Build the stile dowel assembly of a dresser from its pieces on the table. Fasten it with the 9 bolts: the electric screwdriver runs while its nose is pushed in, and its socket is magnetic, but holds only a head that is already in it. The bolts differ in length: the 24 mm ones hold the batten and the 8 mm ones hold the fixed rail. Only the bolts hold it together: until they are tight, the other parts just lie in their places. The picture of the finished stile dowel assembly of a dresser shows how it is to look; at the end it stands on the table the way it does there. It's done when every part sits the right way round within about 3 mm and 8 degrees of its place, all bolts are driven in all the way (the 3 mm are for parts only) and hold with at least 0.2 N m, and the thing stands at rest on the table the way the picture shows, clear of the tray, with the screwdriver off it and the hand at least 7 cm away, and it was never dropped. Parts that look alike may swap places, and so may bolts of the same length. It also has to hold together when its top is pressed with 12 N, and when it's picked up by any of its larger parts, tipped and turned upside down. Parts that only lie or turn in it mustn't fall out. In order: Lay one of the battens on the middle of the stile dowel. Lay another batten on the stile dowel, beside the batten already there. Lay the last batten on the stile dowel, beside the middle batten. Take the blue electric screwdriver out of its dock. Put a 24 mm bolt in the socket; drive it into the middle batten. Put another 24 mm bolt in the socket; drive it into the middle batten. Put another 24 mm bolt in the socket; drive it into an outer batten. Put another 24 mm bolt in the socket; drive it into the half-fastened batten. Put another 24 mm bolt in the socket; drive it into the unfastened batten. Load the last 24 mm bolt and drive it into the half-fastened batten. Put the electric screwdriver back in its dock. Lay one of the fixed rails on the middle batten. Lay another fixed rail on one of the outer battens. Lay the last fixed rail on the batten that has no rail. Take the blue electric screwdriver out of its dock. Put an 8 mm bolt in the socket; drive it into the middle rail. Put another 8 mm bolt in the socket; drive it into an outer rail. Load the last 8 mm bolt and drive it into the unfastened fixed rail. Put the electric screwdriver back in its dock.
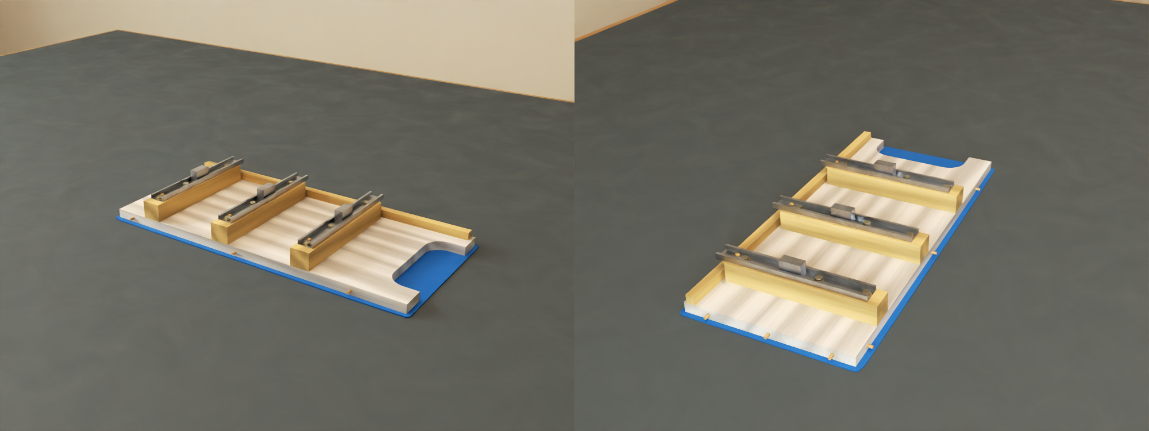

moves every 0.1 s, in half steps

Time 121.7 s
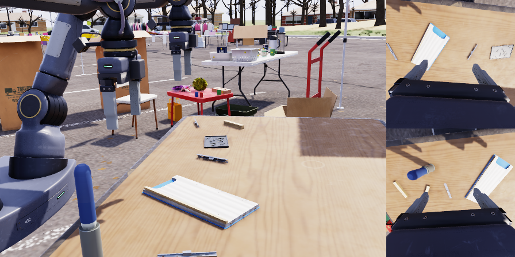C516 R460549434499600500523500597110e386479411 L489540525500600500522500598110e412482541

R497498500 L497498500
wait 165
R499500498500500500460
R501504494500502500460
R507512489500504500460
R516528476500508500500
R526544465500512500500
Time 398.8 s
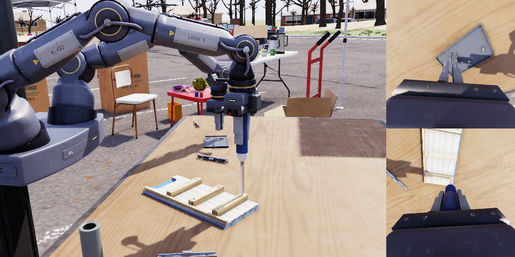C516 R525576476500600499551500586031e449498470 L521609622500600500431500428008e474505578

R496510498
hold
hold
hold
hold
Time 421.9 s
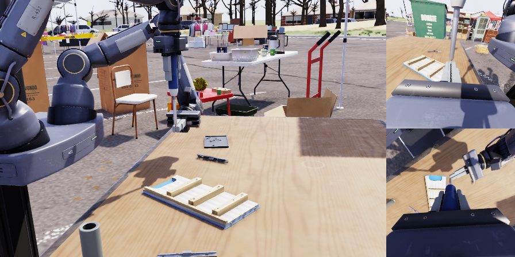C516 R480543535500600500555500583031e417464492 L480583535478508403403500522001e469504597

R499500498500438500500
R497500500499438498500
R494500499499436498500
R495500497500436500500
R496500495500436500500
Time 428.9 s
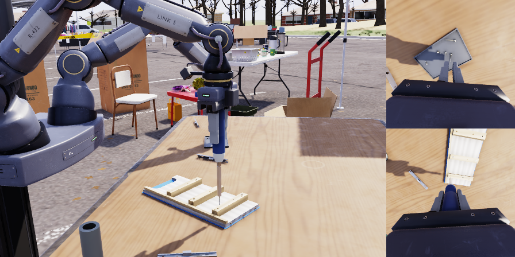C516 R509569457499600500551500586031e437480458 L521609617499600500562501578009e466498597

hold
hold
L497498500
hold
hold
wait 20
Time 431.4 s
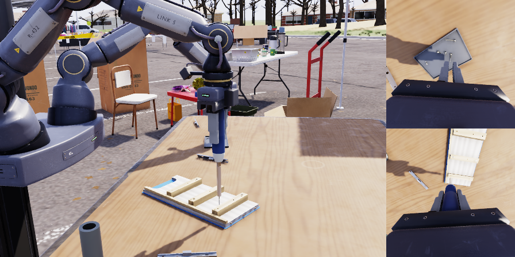C516 R509569457499600500552500586031e437480458 L520609617499600500562501578009e466498597

R497498500
R496498501
R493500501
R491502502
R491504502
R494504502
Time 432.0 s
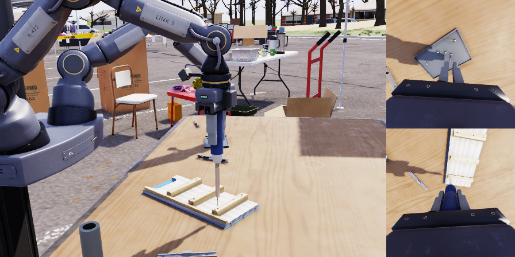C516 R508570458499600500552500586031e436480458 L520609617499600500562501578009e466498597

R497504500
R497504500
R499504498
hold
R496500498
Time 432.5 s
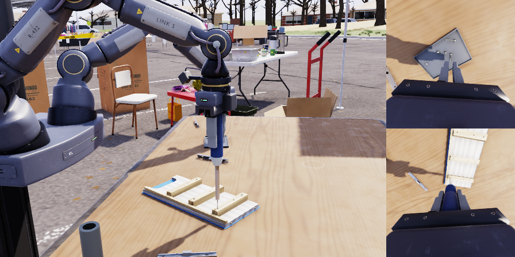C516 R508572458499600500551500586031e437480458 L520609617499600500562501578009e466498597

hold
hold
hold
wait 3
R499498498
R499506498
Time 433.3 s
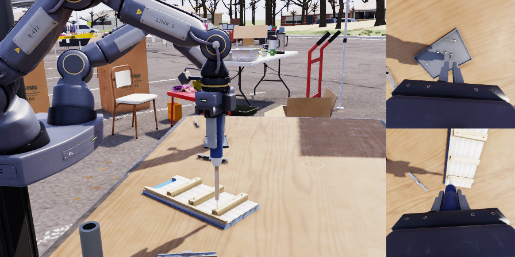C516 R508572458499600500552500586031e437480458 L520609617499600500562501578009e466498597

R499516498
R499518498
R499510498
R497498500
R496496501
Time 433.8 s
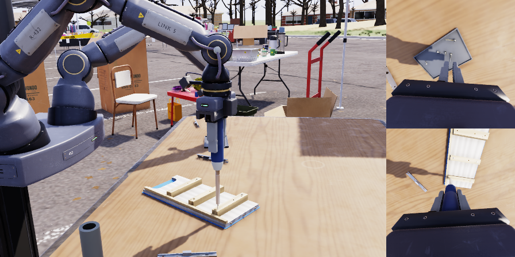C516 R508574458499600500552500586031e438481458 L521609617499600500562501578009e466498597

R497502500
R497508500
R496508498
R496508498
R499508498
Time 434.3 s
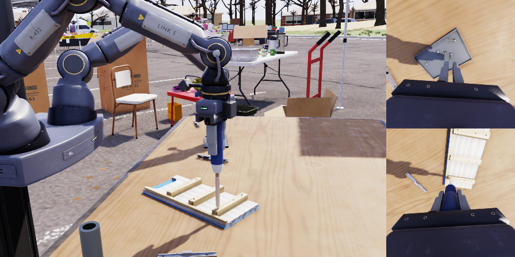C516 R508576458500600500551500586031e438482458 L520609617499600500562501578009e466498597

R497510500
hold
hold
hold
hold
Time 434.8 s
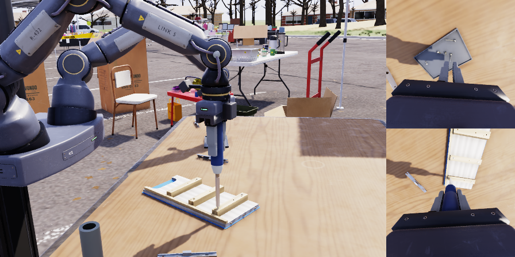C516 R508577458499600500552501586031e438482458 L520609617499600500562501578009e466498597

hold
hold
hold
hold
R497506500
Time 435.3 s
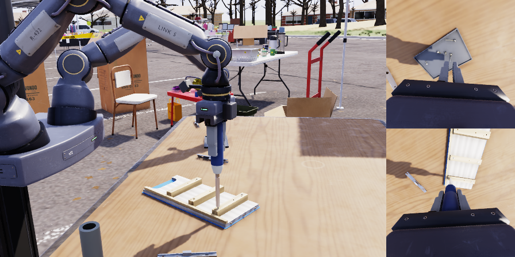C516 R508577458499600500551501586031e438482458 L520609617499600500562501578009e466498597

hold
hold
R496506498
hold
hold
